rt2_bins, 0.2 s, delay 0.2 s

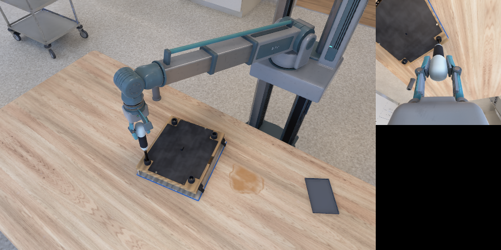R 810 -221 260, -1 1 -100, 94 -33 -1, 36. Base. Camera 1216 299 1032, -52 -40 -76, -59 80 -2

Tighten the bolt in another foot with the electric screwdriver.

0 128 128 127 128 128 128 255 128 128 128
